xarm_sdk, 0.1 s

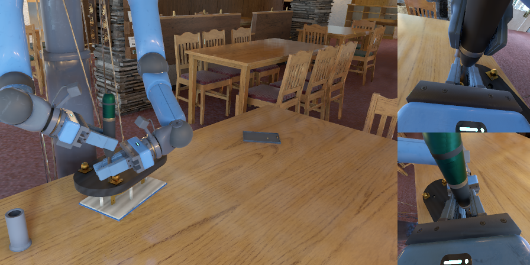R 527 -104 216, 12 86 -50, 99 -14 -2, 30. L 524 -128 139, -10 -96 -27, -100 10 2, 19. Base. Camera 1291 -403 573, -74 55 -38, 58 81 3
right.set_servo_cartesian([527.2, -104.2, 215.9, -178.2, -59.7, 80.3])
right.set_gripper_position(271)
left.set_servo_cartesian([523.7, -128.5, 139.1, 176.1, -74.2, -91.8])
left.set_gripper_position(170)
base.move(0.0, 0.0, 0.0)

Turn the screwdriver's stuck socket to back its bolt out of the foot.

right.set_servo_cartesian([527.0, -105.2, 216.6, -178.3, -59.5, 80.4])
right.set_gripper_position(0)
left.set_servo_cartesian([521.7, -128.2, 139.9, 177.1, -73.8, -98.8])
base.move(0.1, -0.1, 0.0)
